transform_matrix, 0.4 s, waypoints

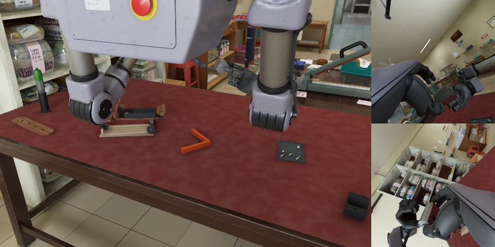R 506 26 1104, -46 80 38, 86 51 -5, 51, tips 14 14 124, 23 79 126, 5 80 125, -12 43 56, -28 40 51. L 490 73 1140, 37 -66 -65, -37 54 -76, 59, tips 15 -10 125, 24 -84 126, 5 -84 125, -11 -40 66, -27 -38 60. Base. Camera -502 -326 1391, 81 40 -43, 44 -90 -1
right matrix: 0.232 0.857 -0.460 0.506 -0.301 0.513 0.804 0.026 0.925 -0.048 0.377 1.104; gripper: 0.051; thumb: 0.014 0.014 0.124; index: 0.023 0.079 0.126; middle: 0.005 0.080 0.125; ring: -0.012 0.043 0.056; little: -0.028 0.040 0.051
left matrix: -0.853 -0.369 0.370 0.490 -0.521 0.537 -0.664 0.073 0.046 -0.759 -0.650 1.140; gripper: 0.059; thumb: 0.015 -0.010 0.125; index: 0.024 -0.084 0.126; middle: 0.005 -0.084 0.125; ring: -0.011 -0.040 0.066; little: -0.027 -0.038 0.060
base: 0.000 0.000 0.000

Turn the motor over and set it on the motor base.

right matrix: 0.250 0.858 -0.449 0.506 -0.328 0.512 0.794 0.033 0.911 -0.051 0.409 1.109; gripper: 0.036; thumb: 0.020 0.050 0.114; index: 0.022 0.060 0.122; middle: 0.005 0.058 0.118
left matrix: -0.852 -0.368 0.371 0.490 -0.521 0.536 -0.664 0.073 0.046 -0.760 -0.649 1.140; gripper: 0.060; thumb: 0.015 -0.009 0.125; ring: -0.011 -0.040 0.067
